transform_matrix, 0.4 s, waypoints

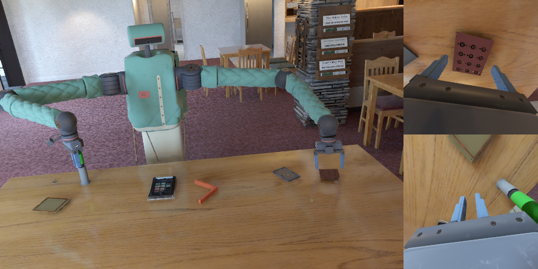R 661 -319 177, 0 1 -100, -80 -59 -1, 22. L 689 846 51, 11 5 -99, 30 95 8, 100. Base. Camera 2022 223 828, -92 2 -38, 6 100 -8
right matrix: 0.594 -0.805 0.002 0.661 -0.805 -0.594 0.007 -0.319 -0.004 -0.006 -1.000 0.177; gripper: 0.022
left matrix: -0.949 0.296 0.109 0.689 0.303 0.952 0.053 0.846 -0.088 0.083 -0.993 0.051; gripper: 0.100
base: 0.000 0.000 0.000

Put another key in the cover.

right matrix: 0.761 -0.648 0.003 0.626 -0.648 -0.761 0.003 -0.459 0.000 -0.004 -1.000 0.157
